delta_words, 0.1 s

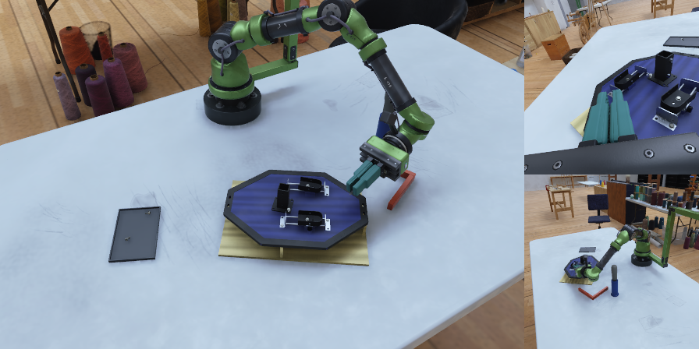R 189 661 672, -71 24 -66, -68 1 74, 6. Camera 768, -1 68 73, 100 1 0

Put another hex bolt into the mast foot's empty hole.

R left 4 up 33 away 1 cw 1 tipright 1 close 6
